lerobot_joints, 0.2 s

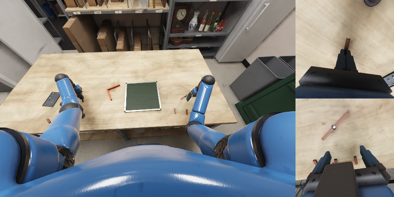R joints 25 19 95 0 -115 -25, 497 -409 65, 0 0 -100, 0 -100 0, 94. L joints 33 47 44 0 -92 -8, 582 547 41, -2 -1 -100, -42 91 0, 7. Torso joints 616. Base. Camera 99 -4 767, 52 -3 -86, -6 -100 0
{"right_j1.pos": 25.0, "right_j2.pos": 19.3, "right_j3.pos": 95.2, "right_j4.pos": 0.0, "right_j5.pos": -114.6, "right_j6.pos": -25.0, "right_grip.pos": 100, "left_j1.pos": 33.4, "left_j2.pos": 46.6, "left_j3.pos": 43.9, "left_j4.pos": 0.2, "left_j5.pos": -91.7, "left_j6.pos": -8.3, "left_grip.pos": 7, "t1.pos": 616.4, "forward.pos": 0.0, "left.pos": 0.0, "turn_left.pos": 0.0}

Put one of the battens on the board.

{"right_j1.pos": 25.0, "right_j2.pos": 19.4, "right_j3.pos": 95.1, "right_j4.pos": 0.0, "right_j5.pos": -114.5, "right_j6.pos": -25.0, "right_grip.pos": 100, "left_j1.pos": 32.7, "left_j2.pos": 39.9, "left_j3.pos": 56.8, "left_j4.pos": 0.3, "left_j5.pos": -92.5, "left_j6.pos": -6.1, "left_grip.pos": 0, "t1.pos": 616.5, "forward.pos": 0.0, "left.pos": 0.1, "turn_left.pos": 0.0}
